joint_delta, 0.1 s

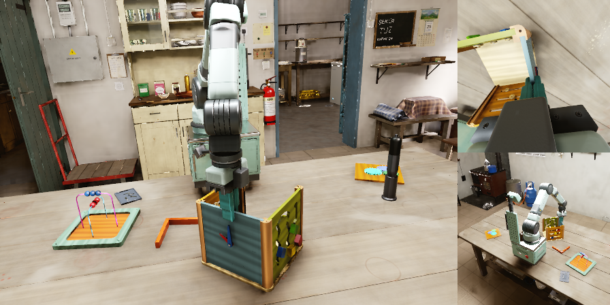R joints -7 44 -14 97 15 41 -60, 513 -55 174, 0 0 -100, 72 -69 -1, 6. Camera 1130 -139 536, -94 14 -33, 16 98 -6

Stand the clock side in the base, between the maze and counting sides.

R500501500500500499500518
